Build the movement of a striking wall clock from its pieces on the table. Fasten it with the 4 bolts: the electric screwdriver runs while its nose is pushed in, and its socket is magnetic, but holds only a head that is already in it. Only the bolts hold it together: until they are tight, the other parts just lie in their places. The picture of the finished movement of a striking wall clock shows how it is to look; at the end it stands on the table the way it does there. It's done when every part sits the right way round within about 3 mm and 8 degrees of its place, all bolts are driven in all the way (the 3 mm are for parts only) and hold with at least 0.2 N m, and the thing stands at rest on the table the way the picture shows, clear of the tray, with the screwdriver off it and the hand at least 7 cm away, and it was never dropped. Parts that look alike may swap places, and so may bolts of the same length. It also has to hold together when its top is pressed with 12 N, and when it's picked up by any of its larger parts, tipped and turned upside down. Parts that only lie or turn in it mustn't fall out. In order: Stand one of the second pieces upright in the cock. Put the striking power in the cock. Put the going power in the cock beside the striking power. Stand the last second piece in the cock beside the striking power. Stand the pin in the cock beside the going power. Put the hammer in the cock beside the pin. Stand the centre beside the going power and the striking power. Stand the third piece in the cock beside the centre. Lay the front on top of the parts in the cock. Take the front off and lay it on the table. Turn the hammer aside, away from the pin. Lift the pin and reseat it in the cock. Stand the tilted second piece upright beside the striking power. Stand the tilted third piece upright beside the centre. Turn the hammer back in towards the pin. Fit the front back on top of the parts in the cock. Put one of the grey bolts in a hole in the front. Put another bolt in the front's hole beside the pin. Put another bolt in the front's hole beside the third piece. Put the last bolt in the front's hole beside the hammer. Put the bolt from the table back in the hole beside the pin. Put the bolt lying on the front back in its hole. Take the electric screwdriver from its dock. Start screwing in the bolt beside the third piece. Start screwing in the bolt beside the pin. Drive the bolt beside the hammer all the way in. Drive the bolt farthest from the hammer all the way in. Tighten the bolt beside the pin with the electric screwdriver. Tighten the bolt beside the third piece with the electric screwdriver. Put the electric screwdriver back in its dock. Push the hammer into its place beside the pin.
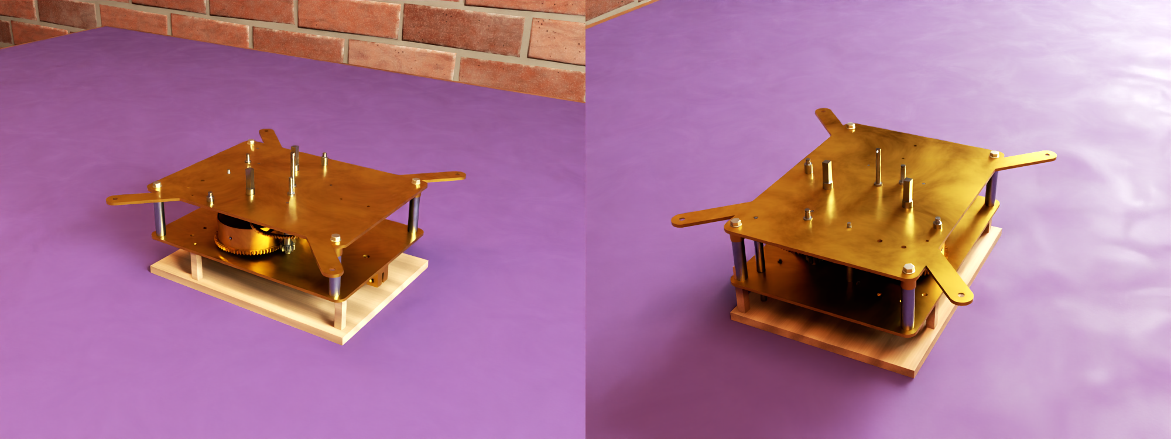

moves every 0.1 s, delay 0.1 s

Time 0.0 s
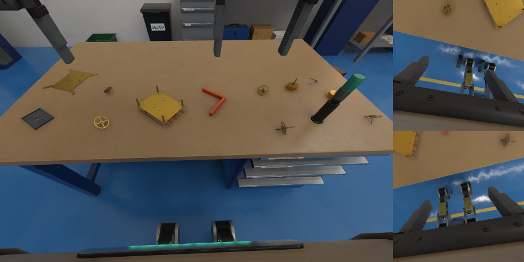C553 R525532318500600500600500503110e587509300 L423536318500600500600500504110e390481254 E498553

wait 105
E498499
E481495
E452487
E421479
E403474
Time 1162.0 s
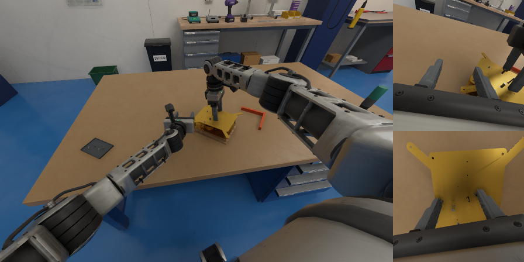C545 R525608383517598490466496406071e551545326 L487601378512526596599493490060e443576265 E475545

hold
hold
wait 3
R500498500
hold
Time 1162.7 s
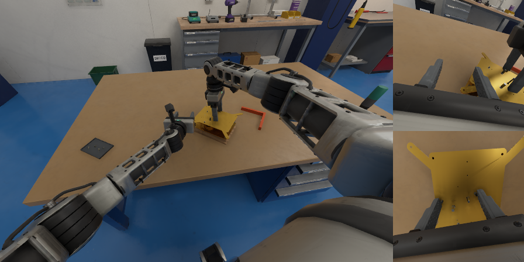C545 R525608383517598491466497406071e552546326 L487601378512526596599493490060e443576265 E475545

hold
hold
hold
hold
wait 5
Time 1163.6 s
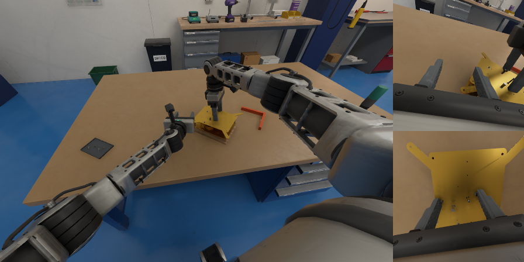C545 R525608383517598491466497406071e552546326 L487601378512526596599493490060e443576265 E475545

hold
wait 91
R500497499
hold
hold
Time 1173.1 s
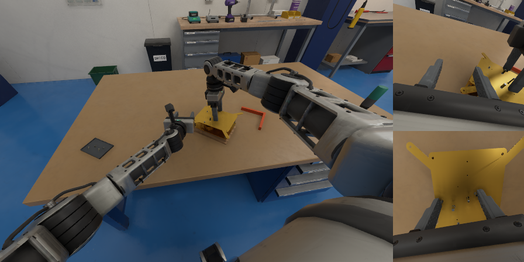C545 R525608383517598491466497406071e552545326 L487601378512526596599493490060e443576265 E475545

hold
R499498499
hold
hold
hold
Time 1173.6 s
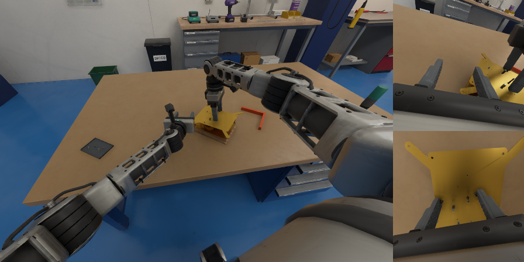C545 R525607383517598491466497406071e553545326 L487601378512526596599493490060e443576265 E475545

R500499499500499499500
hold
R500499500500500500500
hold
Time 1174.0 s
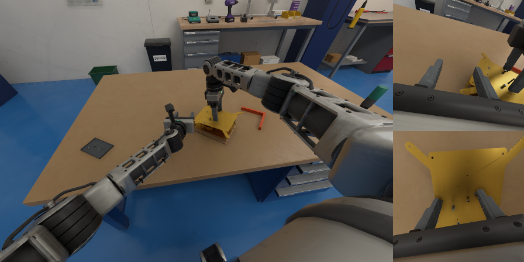C545 R525607382518598491466498406071e553545326 L487601378512526596599493490060e443576265 E475545

hold
hold
hold
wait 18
R500499499500500501500
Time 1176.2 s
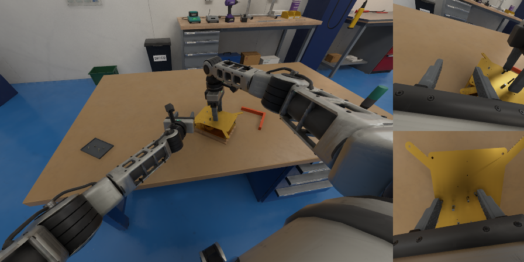C545 R525607383517598491466497406071e553545326 L487601378512526596599493490060e443576265 E475545

R501499499500500503500
hold
R500498499499500501500
R499499499498500500500
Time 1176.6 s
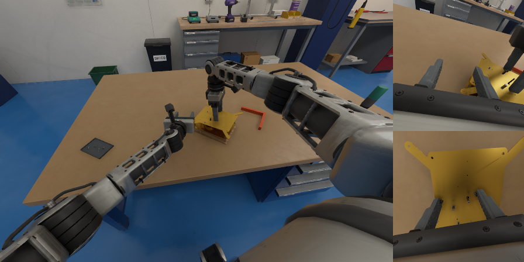C545 R526608382515599491466497406071e555546326 L487601378512526596599493490060e442576265 E475545

R499499500498500500500
R500498500
R500498500499500500500
hold
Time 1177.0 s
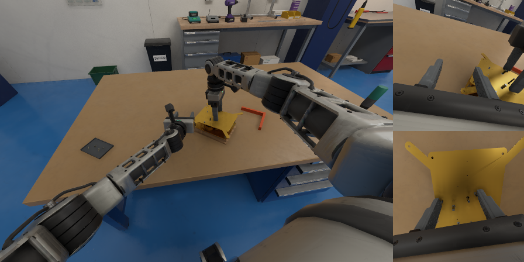C545 R525608382515598489466495406071e553546326 L487601378512526596599493490060e443576265 E475545

R500499499499500500500
hold
hold
hold
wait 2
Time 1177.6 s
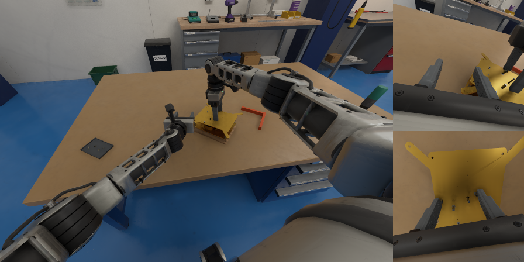C545 R525608382515598489466494406071e552546326 L487601378512526596599493490060e443576265 E475545

hold
hold
R500498500
hold
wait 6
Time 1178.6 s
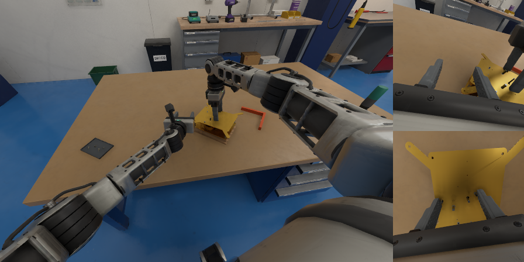C545 R526608382515598489466494406071e552545326 L487601378512526596599493490060e443576265 E475545

hold
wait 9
R500499500501500500500
R500499500502500500500
R500499500502500500500
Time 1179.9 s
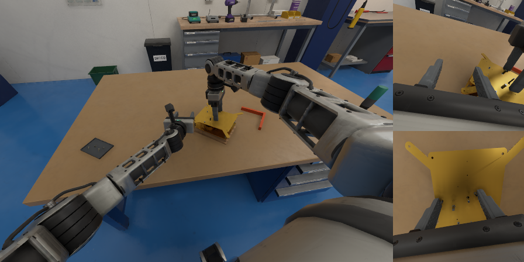C545 R526608383515598489466495406071e553546326 L487601378512526596599493490060e443576265 E475545

hold
hold
hold
R500498500
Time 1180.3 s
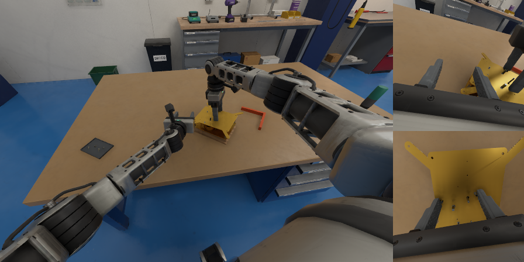C545 R526608383515599491466497406071e554546326 L487601378512526596599493490060e443576265 E475545

hold
hold
hold
hold
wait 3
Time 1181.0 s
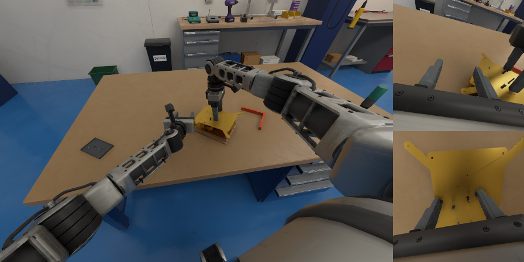C545 R526607383515599491466497406071e554546326 L487601378512526596599493490060e443576265 E475545

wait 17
R500499499500500501500
R499499499501500503500
R500499500500501502500
hold
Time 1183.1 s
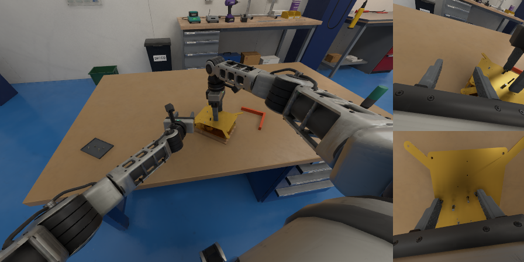C545 R525608383513599492466497406071e556546326 L487601378512526596599493490060e443576265 E475545

R499499500498500500500
hold
R500499500498500500500
hold
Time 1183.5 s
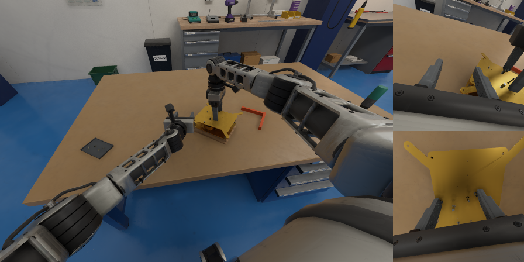C545 R525608383512599490466495406071e554546326 L487601378512526596599493490060e443576265 E475545

R500498499499500500500
R500498499
hold
hold
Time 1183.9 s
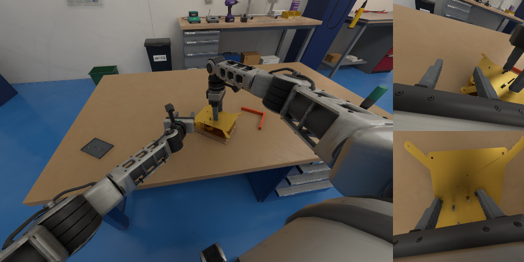C545 R525608383512599489466494406070e553546326 L487601378512526596599493490060e443576265 E475545

hold
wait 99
R500498500499500500500
R500498499
hold
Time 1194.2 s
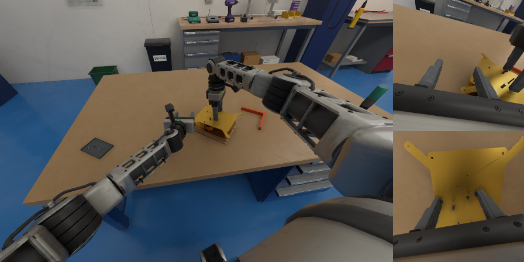C545 R525607383512599489466494406070e553546326 L487601378512526596599493490060e443576265 E475545

hold
R501499500
R502499501
hold
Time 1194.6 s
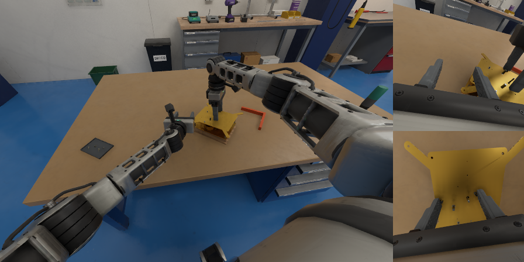C545 R526607383512599489466493406070e553546326 L487601378512526596599493490060e443576265 E475545

hold
hold
hold
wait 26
R499498500
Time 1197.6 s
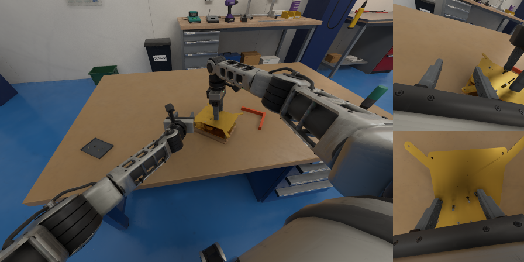C545 R526607383512599488466493406070e553546326 L487601378512526596599493490060e443576265 E475545

hold
hold
hold
hold
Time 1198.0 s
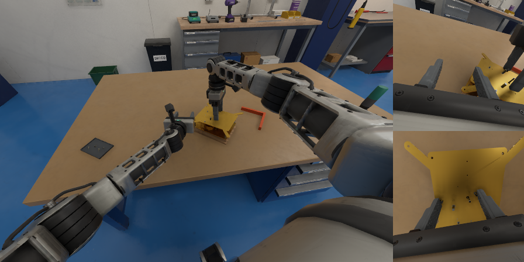C545 R526607383512599488465493406070e553545326 L487601378512526596599493490060e443576265 E475545

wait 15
R500499500500500499500
hold
R500499499501500499500
hold
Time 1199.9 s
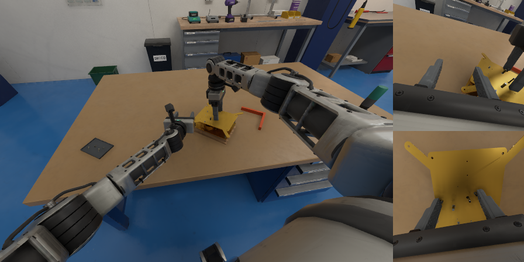C545 R526607383513598489465494406070e552545326 L487601378512526596599493490060e443576265 E475545

R501500500501500500500
R500500500
R500500499
R500500499
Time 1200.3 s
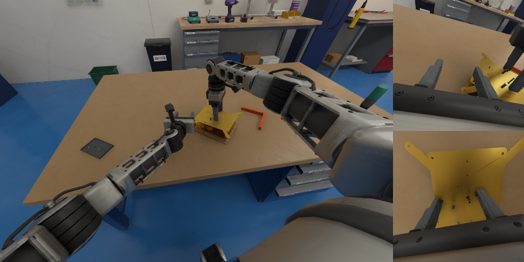C545 R526608383514599491465496406070e554546326 L487601378512526596599493490060e443576265 E475545

hold
hold
hold
hold
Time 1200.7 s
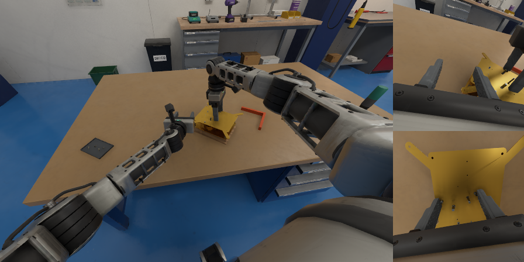C545 R526608383514599491465496406070e554546326 L487601378512526596599493490060e443576265 E475545

hold
hold
hold
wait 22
R500499500499500499500
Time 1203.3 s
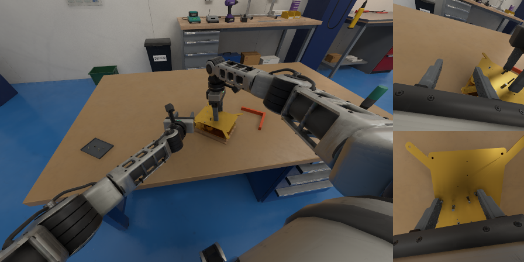C545 R526608383514599491465496406070e554546326 L487601378512526596599493490060e443576265 E475545

R500499500497500498500
R500498500
hold
R500498500499500500500
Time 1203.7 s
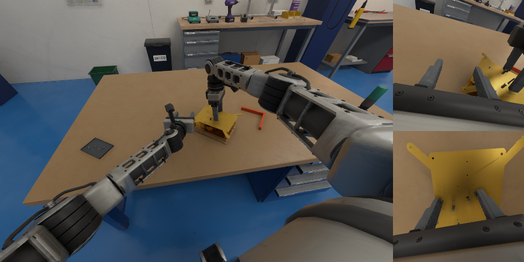C545 R526608383515598488465494406070e551546326 L487601378512526596599493490060e443576265 E475545

R500499500
hold
R500499500
hold
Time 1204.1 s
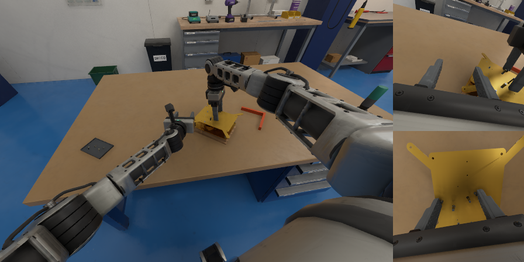C545 R526608383515598487465493406070e550545326 L487601378512526596599493490060e443576265 E475545

hold
R500499500
hold
hold
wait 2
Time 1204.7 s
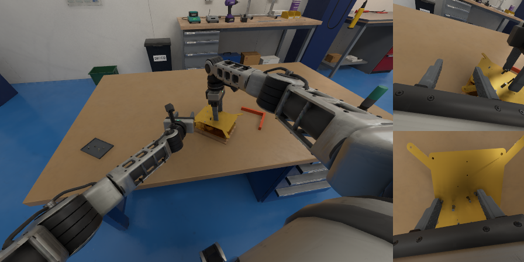C545 R526608383515598487465493406070e550545326 L487601378512526596599493490060e443576265 E475545

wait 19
R499498500
hold
hold
hold
hold
hold
hold
hold
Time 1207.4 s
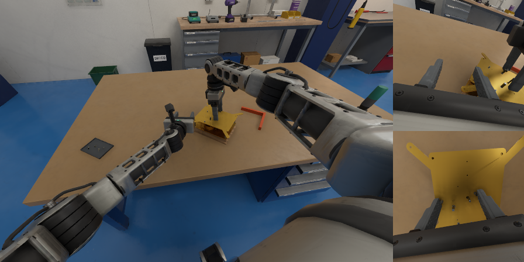C545 R526608383515598487465493406070e549545326 L487601378512526596599493490060e443576265 E475545

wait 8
R500498499
hold
hold
hold
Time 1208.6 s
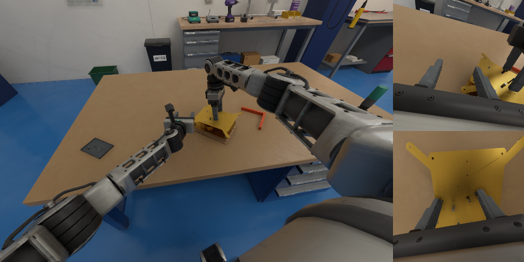C545 R526608383515598488465494406070e550545326 L487601378512526596599493490060e443576265 E475545

hold
hold
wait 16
R500498499500500498500
R499498499500499496500
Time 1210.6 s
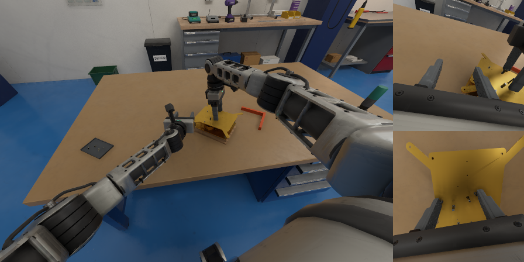C545 R526608383516598488465494406070e550545326 L487601378512526596599493490060e443576265 E475545

R499499500
hold
R500500500501500500500
hold
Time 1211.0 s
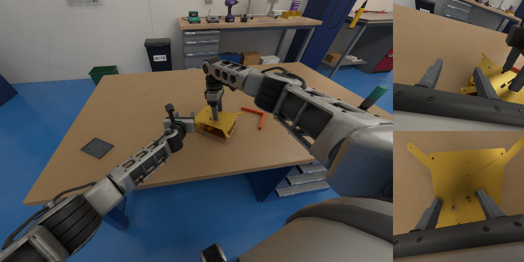C545 R525608383519597488466495406070e548545326 L487601378512526596599493490060e443576265 E475545

hold
R500500500500500500500
hold
hold
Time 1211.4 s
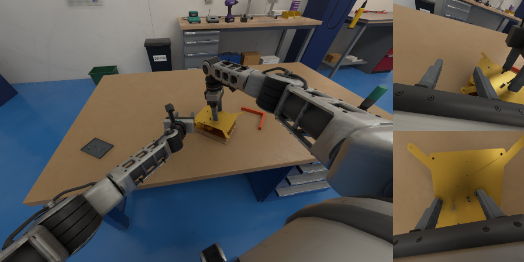C545 R525608383519598490466496406070e549545326 L487601378512526596599493490060e443576265 E475545

R500499499
hold
hold
hold
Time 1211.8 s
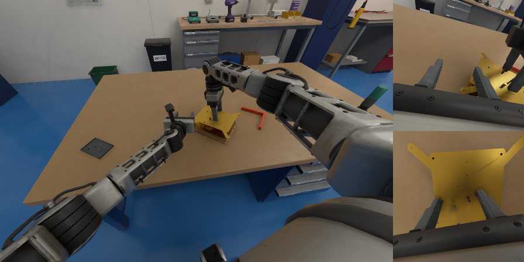C545 R525608383519598490466497406070e550546326 L487601378512526596599493490060e443576265 E475545

hold
hold
hold
hold
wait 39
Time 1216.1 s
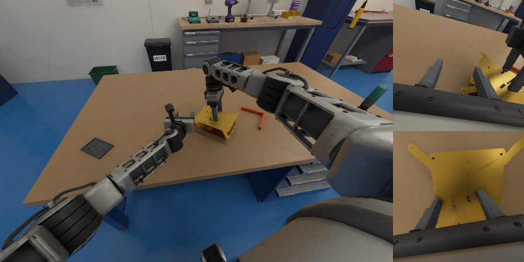C545 R525608383519598489466496406070e550545326 L487601378512526596599493490060e443576265 E475545

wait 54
R500498500499500499500
R500498499
hold
R500498499
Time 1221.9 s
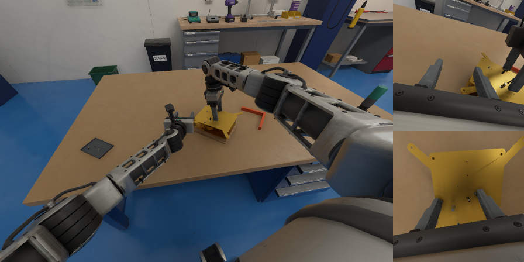C545 R525608383520597489466496406070e549545326 L487601378512526596599493490060e443576265 E475545

R500498499
hold
R499499499499500500500
R499499500498500500500
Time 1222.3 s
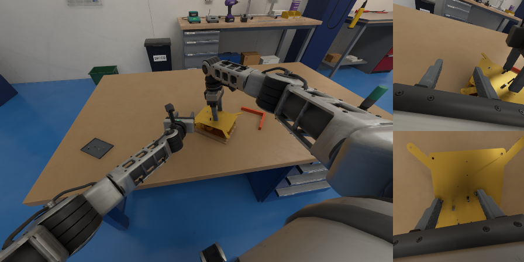C545 R525608383520597489466496406070e549545326 L487601378512526596599493490060e443576265 E475545

R500499500498500500500
hold
R501499499499500499500
hold
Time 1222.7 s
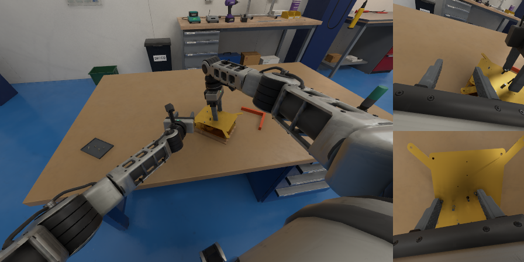C545 R525608383520597487466494406070e547545326 L487601378512526596599493490060e443576265 E475545

R500499500499500500500
hold
hold
hold
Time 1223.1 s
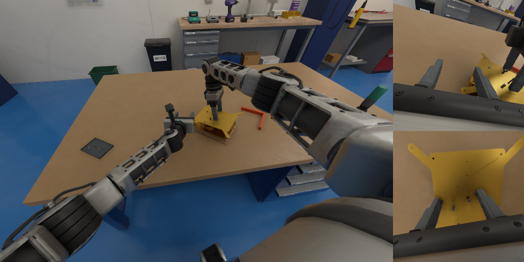C545 R525608383520597486466494406070e546545326 L487601378512526596599493490060e443576265 E475545

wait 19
R500499499
hold
hold
hold
hold
hold
hold
hold
hold
R500499500
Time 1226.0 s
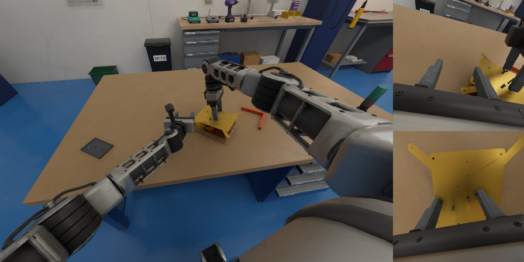C545 R525608383520597487466494406070e546545326 L487601378512526596599493490060e443576265 E475545

R500498500
R500498500
hold
hold
hold
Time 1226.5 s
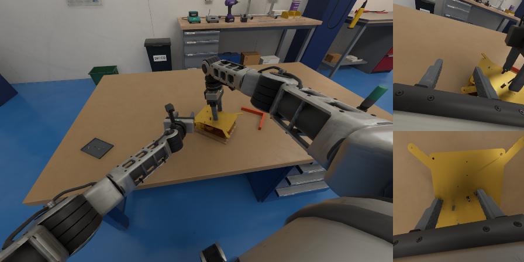C545 R525607383520597486466494406070e546545326 L487601378512526596599493490060e443576265 E475545

hold
hold
hold
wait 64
R500499499500501500500
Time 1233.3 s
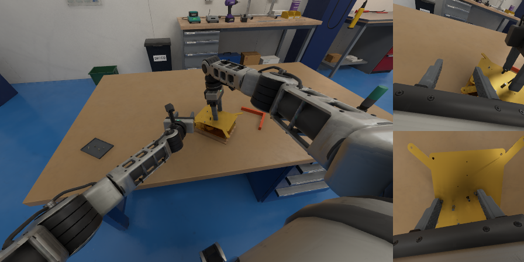C545 R525607383520597486466494406070e546545326 L487601378512526596599493490060e443576265 E475545

hold
hold
R501499500499501499500
hold
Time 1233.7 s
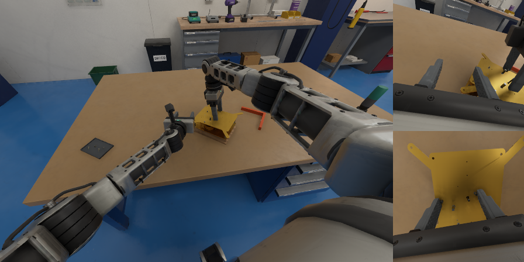C545 R525608383520597486465494407070e546545326 L487601378512526596599493490060e443576265 E475545

hold
R500498499
hold
hold
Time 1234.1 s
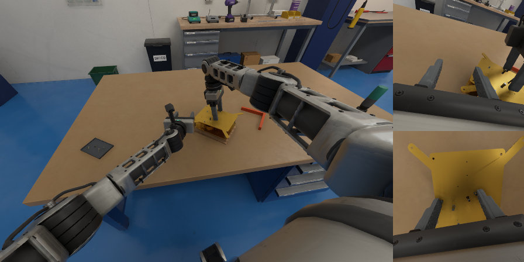C545 R526607383521597486464494407070e545545326 L487601378512526596599493490060e443576265 E475545

hold
hold
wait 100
R500500500
R500501500 L500502499
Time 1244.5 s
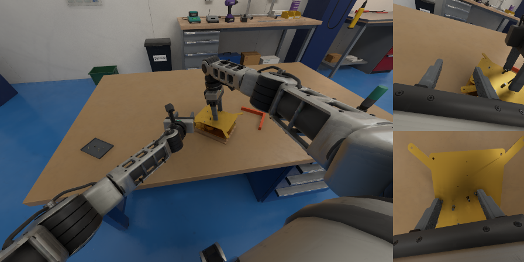C545 R526607383521597486464494407070e545545326 L487601378512526596599493490060e443576265 E475545

R500501499
R500501499 L500501500
hold
hold
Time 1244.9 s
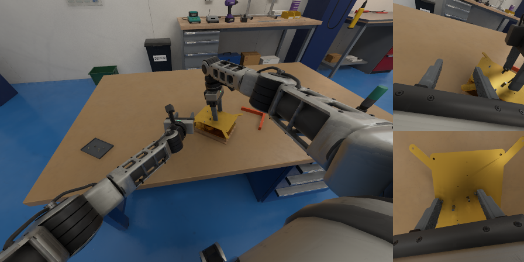C545 R525608383520597486464494407070e545545326 L487602378512526596599493490060e443576265 E475545

hold
L500500500
hold
hold
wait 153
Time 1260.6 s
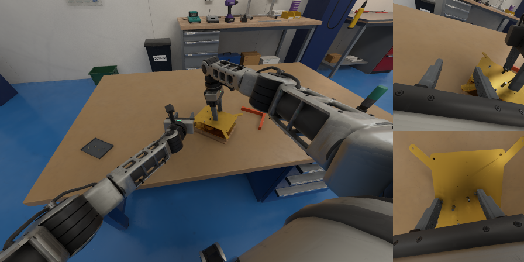C545 R526608383521597486464494407070e545545326 L487602378512526596599493490060e443576265 E475545

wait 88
R500499499
R500498499
hold
R501497500
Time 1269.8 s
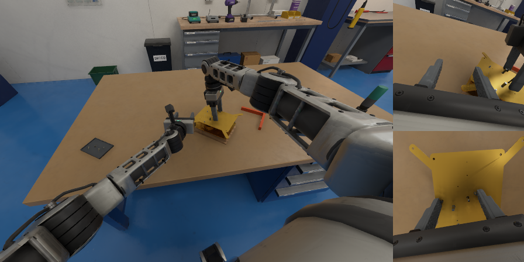C545 R525608383521597486464494407070e545545326 L487602378512526596599493490060e443576264 E475545

hold
R500498500
hold
R500500499
